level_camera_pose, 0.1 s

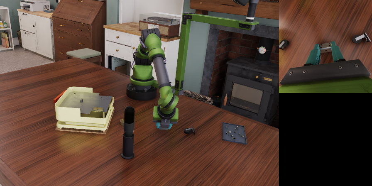R 129 562 973, 5 79 61, 100 0 -7, 36. Camera 1362, 2 40 92, 100 -5 0
R532641493505579561600500493036

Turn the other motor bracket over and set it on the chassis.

R532639493502586552600503491026
